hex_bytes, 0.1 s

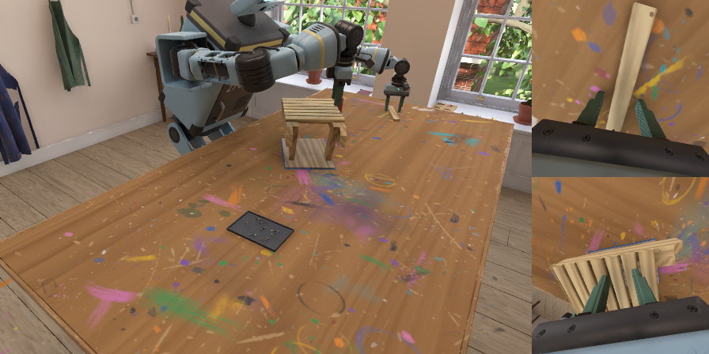R 242 339 1115, -1 98 18, 1 18 -98, 38. L 643 546 1632, 0 100 -1, -99 0 16, 52. Base. Camera 563, 1 50 86, 100 -2 0

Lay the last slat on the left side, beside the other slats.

800800800800800800A7A7FE7FD8037FA7E5800E41800800800
